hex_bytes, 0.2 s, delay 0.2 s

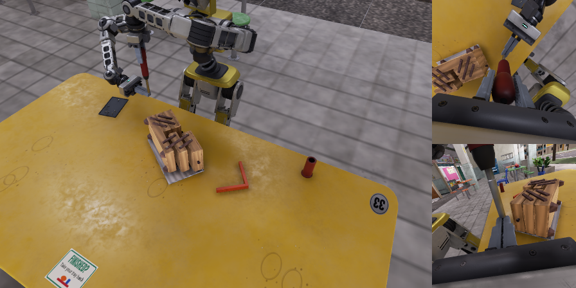R -317 846 1114, 88 11 -47, -47 0 -88, 1. L -309 659 1111, -2 100 -1, 14 1 99, 34. Base. Camera 1008, 0 73 68, 100 0 0

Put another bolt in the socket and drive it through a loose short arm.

800800800800800800DEF800800800800800800FF2800800800
